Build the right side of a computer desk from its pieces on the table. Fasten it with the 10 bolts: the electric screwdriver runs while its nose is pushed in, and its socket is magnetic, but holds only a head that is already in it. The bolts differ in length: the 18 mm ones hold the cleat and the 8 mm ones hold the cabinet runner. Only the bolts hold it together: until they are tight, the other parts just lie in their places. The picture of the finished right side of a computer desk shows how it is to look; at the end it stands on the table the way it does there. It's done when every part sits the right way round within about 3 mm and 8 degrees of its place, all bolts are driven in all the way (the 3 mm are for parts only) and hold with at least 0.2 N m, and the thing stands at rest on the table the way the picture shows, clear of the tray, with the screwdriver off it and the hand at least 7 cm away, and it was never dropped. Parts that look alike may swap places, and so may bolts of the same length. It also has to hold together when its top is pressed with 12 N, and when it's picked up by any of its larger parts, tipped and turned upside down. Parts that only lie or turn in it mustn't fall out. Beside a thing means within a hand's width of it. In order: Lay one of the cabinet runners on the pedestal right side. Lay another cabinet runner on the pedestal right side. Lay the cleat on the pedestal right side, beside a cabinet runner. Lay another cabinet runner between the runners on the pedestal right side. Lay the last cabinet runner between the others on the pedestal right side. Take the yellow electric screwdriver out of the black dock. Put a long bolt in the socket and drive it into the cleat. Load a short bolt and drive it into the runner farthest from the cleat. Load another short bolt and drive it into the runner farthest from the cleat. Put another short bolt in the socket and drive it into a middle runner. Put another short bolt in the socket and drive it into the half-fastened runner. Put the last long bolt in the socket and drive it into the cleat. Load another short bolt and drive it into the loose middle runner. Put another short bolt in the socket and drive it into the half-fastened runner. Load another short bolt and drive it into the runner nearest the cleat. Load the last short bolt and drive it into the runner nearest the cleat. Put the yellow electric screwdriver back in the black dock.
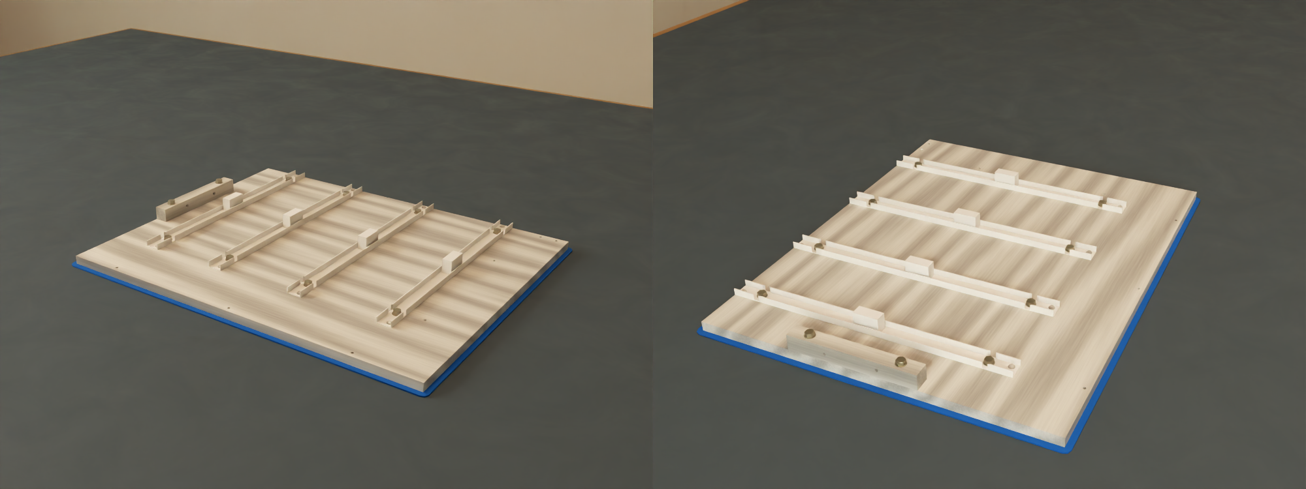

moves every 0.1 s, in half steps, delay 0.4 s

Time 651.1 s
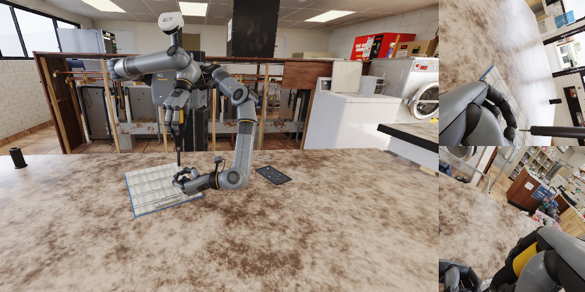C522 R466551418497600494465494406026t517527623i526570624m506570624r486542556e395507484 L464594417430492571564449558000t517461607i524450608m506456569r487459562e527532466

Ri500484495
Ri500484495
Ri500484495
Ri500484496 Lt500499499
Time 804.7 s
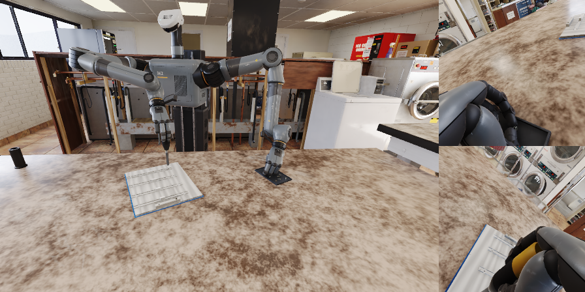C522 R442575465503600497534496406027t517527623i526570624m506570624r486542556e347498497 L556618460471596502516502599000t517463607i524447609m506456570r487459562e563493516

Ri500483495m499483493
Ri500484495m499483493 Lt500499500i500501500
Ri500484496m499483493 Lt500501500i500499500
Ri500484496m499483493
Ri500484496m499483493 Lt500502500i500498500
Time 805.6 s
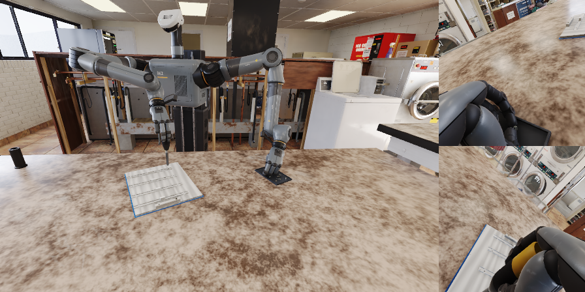C522 R442575465503600497534496406027t517527623i526570624m506570624r486542556e347498497 L556618460471596502516502599000t518463607i525446609m506456570r487459562e563493516

Ri500484495m499483493 Lt499504501
Ri500484496m499483493 Li500498501
Ri500484496m499483493
Ri500484496m499483493 L502500501
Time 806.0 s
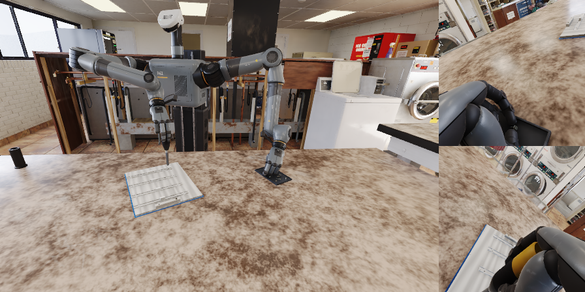C522 R442575465503600497534496406027t517527623i526570624m506570624r486542556e347498497 L556618460471596502516502599001t518467606i525443609m506456570r487459562e563493516

Ri500483495m499483493 L502496501i500499501
Ri500483495m499483493 L500490500
Ri500483495m499483493 L500488500t500499501i500499500m500500501r500500501
Ri500484496m499483493 Lt500497500m500500503r500501503
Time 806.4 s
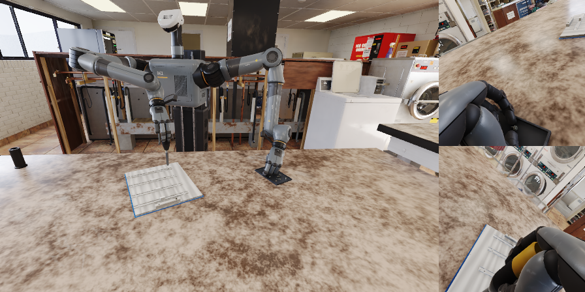C522 R442575465503600497534496406027t517527623i526570624m506570624r486542556e347498497 L556618460471596502516502599003t517469607i525442609m506456570r487459562e563493516

Ri500484496m499483493 Li500500499m500500504
Ri500484495m499483493 Lr500500503
Ri500483495m499483493
Ri500483495m499483493 L499500502m500500501r500500501
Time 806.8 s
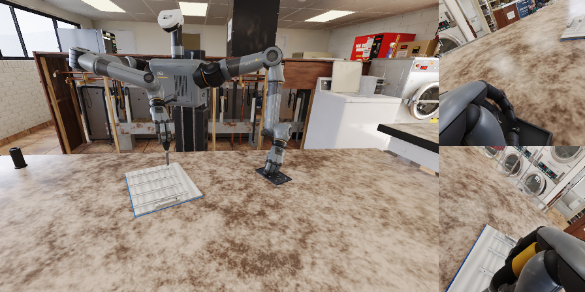C522 R442575465503600497534496406027t517527623i526570624m506570624r486542556e347498497 L557616460471596502516502599004t517469608i525440609m506456571r487459564e563492517

Ri500484496m499483493
Ri500484496m499483493
Ri500484496m499483493
Ri500483495m499483493
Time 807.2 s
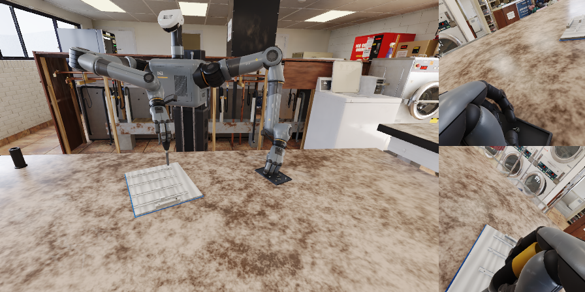C522 R442575465503600497534496406027t517527623i526570624m506570624r486542556e347498497 L556616460471596502516502599002t517467607i525441609m506456574r487459566e563492517

Ri500483495m499483493
Ri500483495m499483493
Ri500484495m499483493
Ri500484495m499483493
Ri500484496m499483493
Ri500484496m499483493
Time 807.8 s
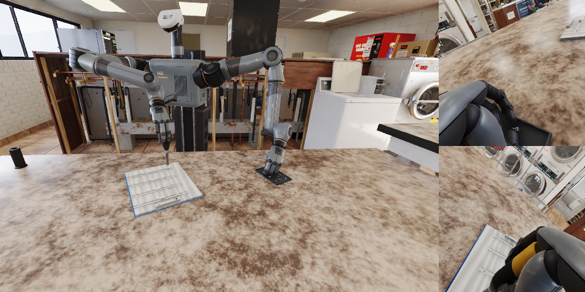C522 R442575465503600497534496406027t517527623i526570624m506570624r486542556e347498497 L556616460471596502516502599002t517467607i525441609m506456575r487460567e563492517

Ri500484496m499483493
Ri500483495m499483493
Ri500483495m499483493
Ri500483495m499483493
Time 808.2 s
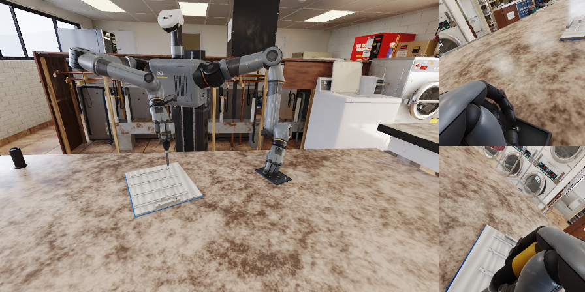C522 R442575465503600497534496406027t517527623i526570624m506570624r486542556e347498497 L556616460471596502516502599002t517467607i525441609m506456575r487460567e563492517

Ri500484496m499483493
Ri500484496m499483493
Ri500484495m499483493
Ri500483495m499483493
Ri500483495m499483493
Ri500484496m499483493
Ri500484496m499483493
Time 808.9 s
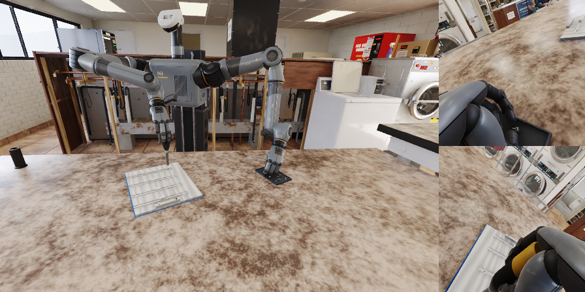C522 R442575465503600497534496406027t517527623i526570624m506570624r486542556e347498497 L556616460471596502516502599002t517467607i525441609m506456575r487460567e563492517

Ri500484496m499483493
Ri500483495m499483493
Ri500483495m499483493
Ri500483495m499483493
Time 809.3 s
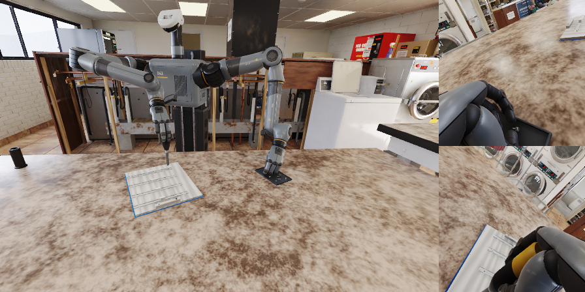C522 R442575465503600497534496406027t517527623i526570624m506570624r486542556e347498497 L556616460471596502516502599002t517467607i525441609m506456575r487460567e563492517

Ri500484495m499483493
Ri500484495m499483493
Ri500484496m499483493
Ri500484496m499483493
Ri500484496m499483493
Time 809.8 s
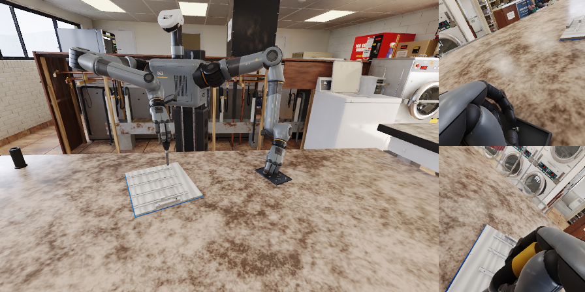C522 R442575465503600497534496406027t517527623i526570624m506570624r486542556e347498497 L556616460471596502516502599002t517467607i525441609m506456575r487460567e563492517

Ri500483495m499483493
Ri500483495m499483493
Ri500483495m499483493
Ri500484496m499483493
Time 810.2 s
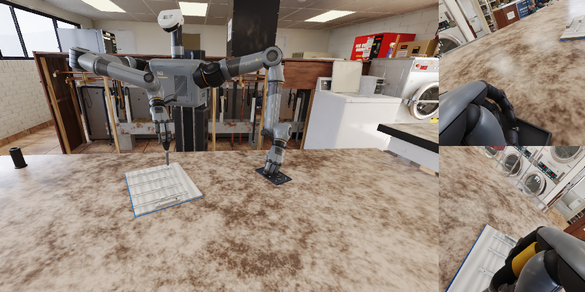C522 R442575465503600497534496406027t517527623i526570624m506570624r486542556e347498497 L556616460471596502516502599002t517467607i525441609m506456575r487460567e563492517

Ri500484496m499483493
Ri500484495m499483493
Ri500483495m499483493
Ri500483495m499483493
Rt504534486i500484496m499483493
Ri500484496m499483493
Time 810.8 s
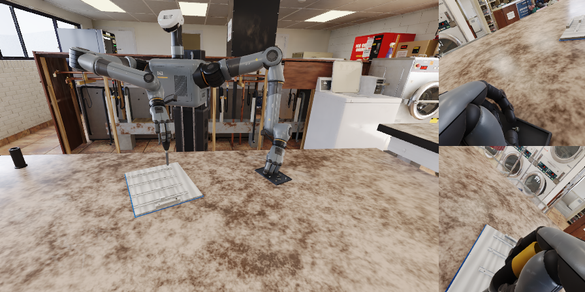C522 R442575465503600497534496406027t517527623i526570624m506570624r486542556e347498497 L556616460471596502516502599002t517467607i525441609m506456575r487460567e563492517

Ri500484496m499483493
Ri500483495m499483493
Ri500483495m499483493
Ri500483495m499483493
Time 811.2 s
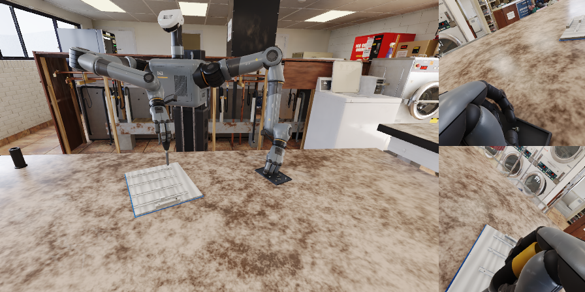C522 R442575465503600497534496406027t517527623i526570624m506570624r486542556e347498497 L556616460471596502516502599002t517467607i525441609m506456575r487460567e563492517

Ri500484495m499483493
Ri500484495m499483493
Ri500484496m499483493
Ri500484496m499483493
Ri500484496m499483493
Ri500483495m499483493
Ri500483495m499483493
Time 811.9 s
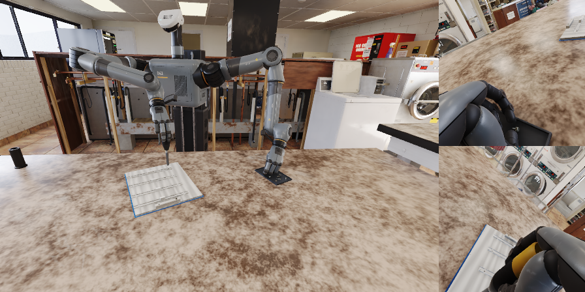C522 R442575465503600497534496406027t517527623i526570624m506570624r486542556e347498497 L556616460471596502516502599002t517467607i525441609m506456575r487460567e563492517

Ri500484495m499483493
Ri500484496m499483493
Ri500484496m499483493
Ri500484496m499483493
Ri500483495m499483493
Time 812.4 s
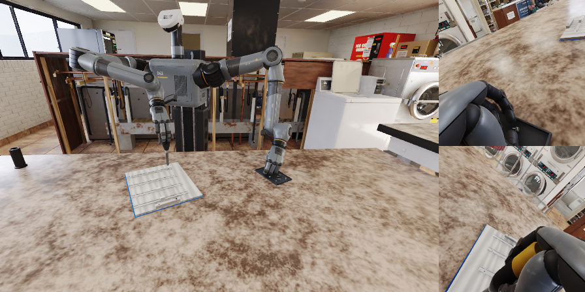C522 R442575465503600497534496406027t517527623i526570624m506570624r486542556e347498497 L556616460471596502516502599002t517467607i525441609m506456575r487460567e563492517

Ri500483495m499483493
Ri500484495m499483493
Ri500484495m499483493
Ri500484496m499483493
Ri500484496m499483493
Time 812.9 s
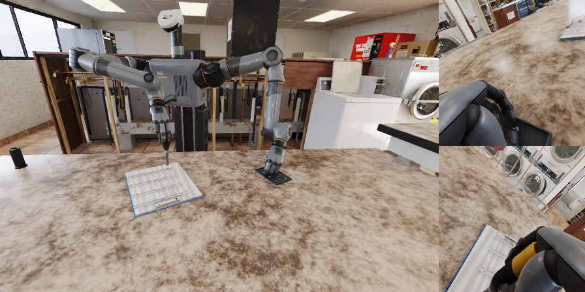C522 R442575465503600497534496406027t517527623i526570624m506570624r486542556e347498497 L556616460471596502516502599002t517467607i525441609m506456575r487460567e563492517

Ri500484496m499483493
Ri500483495m499483493
Ri500483495m499483493
Ri500484495m499483493
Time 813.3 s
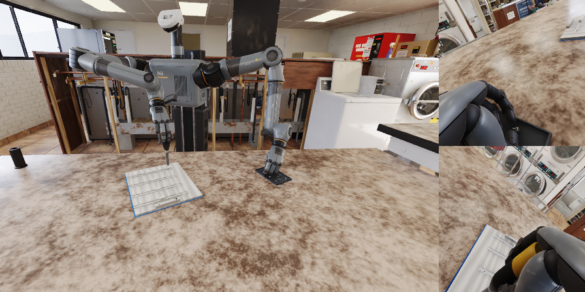C522 R442575465503600497534496406027t517527623i526570624m506570624r486542556e347498497 L556616460471596502516502599002t517467607i525441609m506456575r487460567e563492517

Ri500484496m499483493
Ri500484496m499483493 L500490500
Ri500484496m499483493 L500474500
Ri500483495m499483493 L508456502503494499500
Ri500483495m499483493 L526440501503482499500
